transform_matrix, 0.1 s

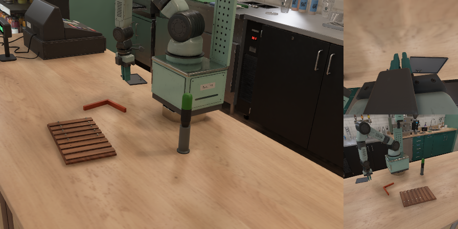R 75 -381 58, -9 0 -100, 6 -100 0, 10. Camera 1018 1282 736, -54 -73 -41, -82 57 6
matrix: 0.994 0.063 -0.090 0.075 0.063 -0.998 -0.004 -0.381 -0.091 -0.002 -0.996 0.058; gripper: 0.010

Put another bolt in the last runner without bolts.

matrix: 0.996 -0.068 -0.051 0.028 -0.068 -0.998 0.004 -0.412 -0.052 -0.001 -0.999 0.059
